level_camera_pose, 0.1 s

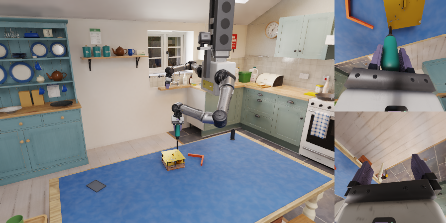R -8 459 2294, -17 98 -2, -10 0 99, 94. L 75 645 1544, 0 100 1, -100 0 3, 36. Base. Camera 912, 0 31 95, 100 1 0
R498615824483598498490500599094 L519661636500600501400500503036 B500500500

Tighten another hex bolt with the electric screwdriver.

L519662636500600500400500503000
